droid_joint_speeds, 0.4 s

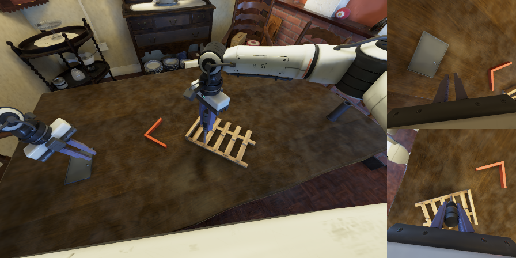R joints 90 26 -98 88 -90 83 -57, 493 -104 167, 0 -1 -100, 87 50 -1, 29. L joints 45 67 -56 92 -95 72 64, 464 365 87, 9 -25 -96, 70 -67 24, 16. Torso joints 406. Base. Head -7 53. Camera 144 -10 607, 60 -8 -80, -13 -99 0

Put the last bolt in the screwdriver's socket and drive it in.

[0.00, 0.00, 0.00, 0.00, 0.00, 0.00, 0.00, 1.00, 0.12, -0.14, -0.10, -0.23, -0.40, 0.30, 1.00, 0.91, 0.000, 0.000, 0.000, 0.000, 0.00, 0.00]
